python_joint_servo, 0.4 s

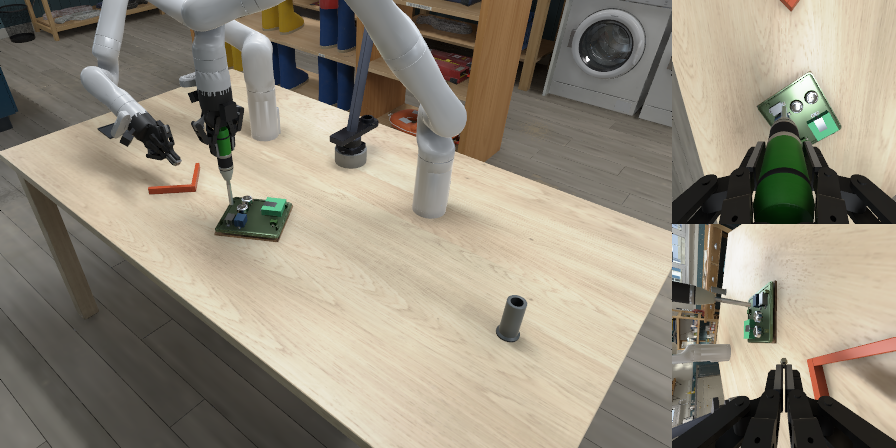R joints -46 57 -30 102 -29 61 64, 447 -278 101, -9 85 -53, 30 -48 -83, 2. L joints 30 35 -23 74 13 72 39, 450 -31 232, 0 -1 -100, -100 3 0, 39. Camera 1103 898 831, -60 -52 -61, -66 75 0
right.servo_j([-0.798, 0.986, -0.515, 1.784, -0.506, 1.056, 1.118])
right.gripper.move(0.002)
left.servo_j([0.519, 0.614, -0.400, 1.299, 0.235, 1.265, 0.681])
left.gripper.move(0.039)

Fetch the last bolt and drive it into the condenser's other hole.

right.servo_j([-0.832, 1.133, -0.692, 1.767, -0.438, 1.008, 1.506])
right.gripper.move(0.000)
left.servo_j([0.520, 0.614, -0.400, 1.296, 0.234, 1.269, 0.682])
left.gripper.move(0.030)
